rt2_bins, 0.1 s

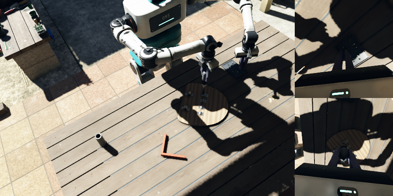R 451 52 185, 0 1 -100, 100 -1 0, 31. L 435 376 37, -3 2 -100, -52 -85 0, 10. Base. Camera 1113 -584 1287, -54 21 -81, 51 85 -12

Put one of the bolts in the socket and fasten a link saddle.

0 128 128 128 128 128 128 212 128 128 128 128 128 128 235 128 128 128
